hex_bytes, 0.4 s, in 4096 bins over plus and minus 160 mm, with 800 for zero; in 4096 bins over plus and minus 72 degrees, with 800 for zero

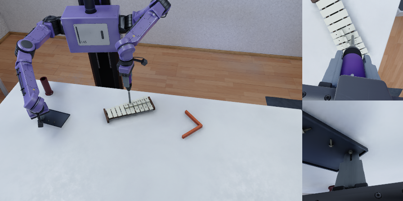R -610 1020 877, -24 89 38, -84 0 -54, 2. L -128 845 956, -2 100 0, 24 0 97, 37. Base. Camera 1040, -1 72 70, 100 1 0

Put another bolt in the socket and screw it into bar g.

800800800800800800F588057E4814800800800A5E800800800
